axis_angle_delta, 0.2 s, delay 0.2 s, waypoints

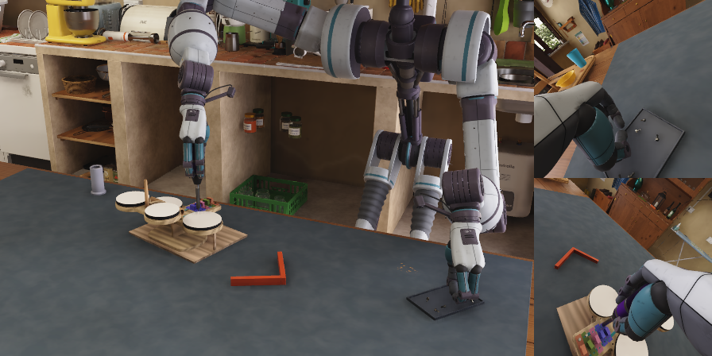R 688 -382 955, -1 -1 -100, 94 34 -2, 25, tips 22 35 153, 34 79 154, 9 81 154. L 753 330 789, 4 -2 -100, -88 -47 -3, 0, tips 24 -45 133, 27 -72 135, 8 -54 93. Base. Camera 2017 472 1547, -84 -41 -37, -44 90 0

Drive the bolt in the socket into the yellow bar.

right position: -0.1 -0.1 0.0; rotation: -0.39 -0.21 -0.90 0.8; gripper: 1.0; thumb: 0.2 2.4 -0.7; index: -0.2 -1.2 -0.4; middle: 0.0 -1.2 -0.5
left position: 0.0 -0.1 0.1; thumb: 0.0 0.0 0.0; index: 0.0 0.1 0.0; middle: 0.0 -0.1 0.0
base: 0.1 0.0 0.0
